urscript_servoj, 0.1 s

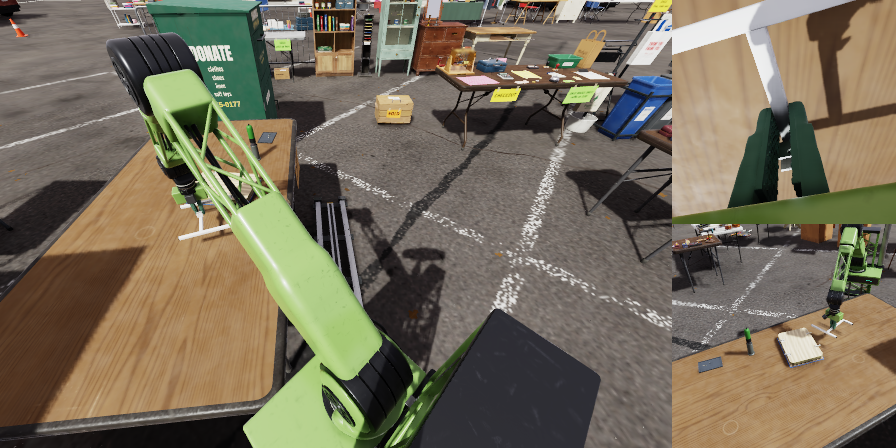R joints 0 50 91 1 38 22, 944 2 75, 0 0 -100, -38 -93 0, 11. Torso joints 626. Base. Camera -2 138 790, 51 -49 -71, -70 -72 0
servoj([-0.0008, 0.8812, 1.5932, 0.0122, 0.6672, 0.3826])
rq_move(228)
set_torso([0.626])
set_base([0.000, 0.000, 0.0000])

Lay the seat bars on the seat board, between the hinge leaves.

servoj([0.0313, 0.9232, 1.4732, 0.0111, 0.7458, 0.1247])
rq_move(255)
